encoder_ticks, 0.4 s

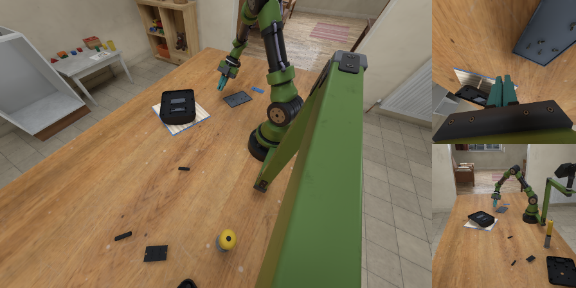R joints 21 32 -29 107 -111 -77 33, 344 -191 82, 22 43 -88, -97 -1 -25, 6. Camera 16 436 537, 29 -51 -81, -87 -49 0
2283,2408,1718,3266,781,1166,2420,6

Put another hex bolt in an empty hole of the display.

2315,2413,1768,3252,823,1125,2259,0
